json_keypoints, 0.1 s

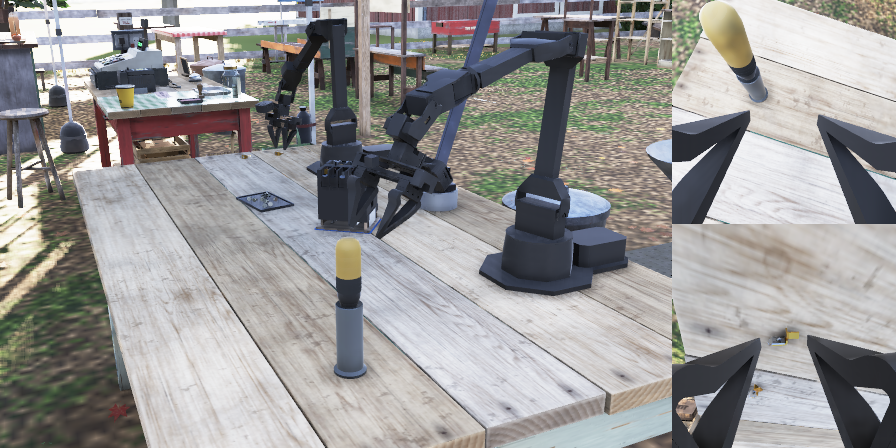R 166 -752 34, 21 8 -97, -38 93 0, 42. L 465 572 188, 51 12 -85, 26 -97 2, 61. Camera 897 1484 525, -36 -88 -31, -92 39 -2
{"right": {"points": [140.6, -762.2, 150.8, 178.0, -781.1, 34.1, 154.6, -723.4, 33.9]}, "left": {"points": [403.8, 558.4, 289.7, 475.8, 533.3, 188.5, 454.6, 611.7, 186.6]}}

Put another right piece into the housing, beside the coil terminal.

{"right": {"points": [140.7, -762.2, 150.9, 178.1, -781.1, 34.2, 154.6, -723.5, 33.9]}, "left": {"points": [408.8, 588.1, 283.3, 482.3, 568.3, 182.1, 456.7, 645.3, 181.0]}}
